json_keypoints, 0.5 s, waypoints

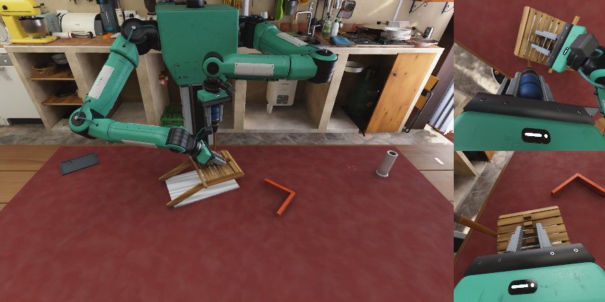R 467 3 98, -11 74 -67, 99 15 0, 30. L 393 -3 244, 1 -1 -100, 29 -96 1, 36. Base. Camera 1194 -165 700, -77 21 -60, 25 97 1
{"right": {"points": [480.3, -85.8, 178.3, 442.0, -1.0, 98.4, 491.8, 6.6, 98.5]}, "left": {"points": [392.7, -2.0, 364.3, 401.5, -29.5, 244.6, 385.2, 23.9, 244.1]}, "base": [0.0, 0.0, 0.000]}

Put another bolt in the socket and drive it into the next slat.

{"right": {"points": [480.4, -85.2, 174.9, 441.9, -1.0, 94.5, 491.8, 6.7, 94.4]}, "left": {"points": [392.8, -2.4, 358.3, 396.2, -12.4, 238.4, 390.5, 6.8, 238.3]}, "base": [0.1, 0.4, -0.001]}
